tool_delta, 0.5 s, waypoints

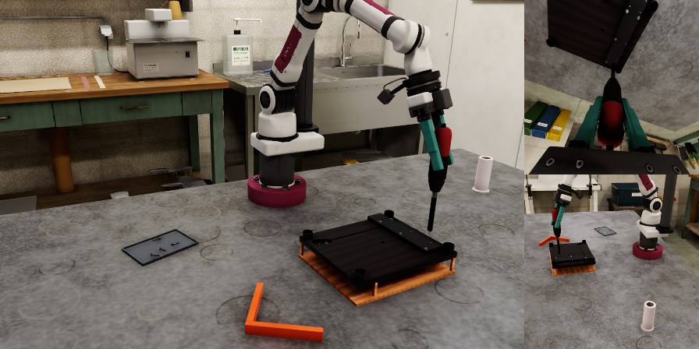R 350 293 883, 27 93 -27, 71 0 71, 34. Camera 537, 0 34 94, 100 0 0

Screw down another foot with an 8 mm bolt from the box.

R510395496508500519466
